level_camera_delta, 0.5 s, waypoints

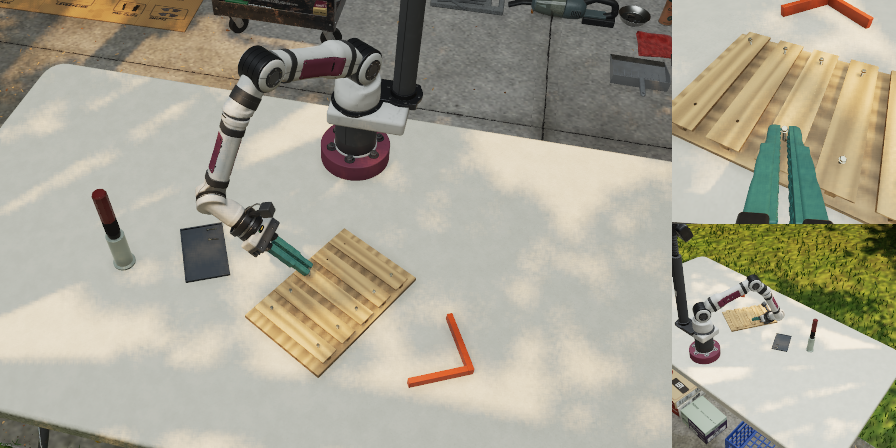R -57 1194 860, 76 59 -27, -37 5 -93, 6. Camera 1241, 1 77 63, 100 -1 0

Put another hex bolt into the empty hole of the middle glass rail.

R500506500500500500494
